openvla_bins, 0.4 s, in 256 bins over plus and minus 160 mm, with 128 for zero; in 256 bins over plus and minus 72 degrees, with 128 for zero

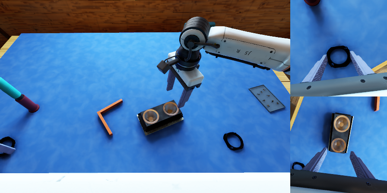R 117 -2 549, 0 57 82, -39 -76 52, 77. L -582 203 576, 1 56 83, 90 36 -25, 76. Base. Head 0 56. Camera 604, 0 -56 -83

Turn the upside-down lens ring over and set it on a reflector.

128 127 125 128 128 130 154 128 127 126 128 128 128 135 128 128 128 128 128
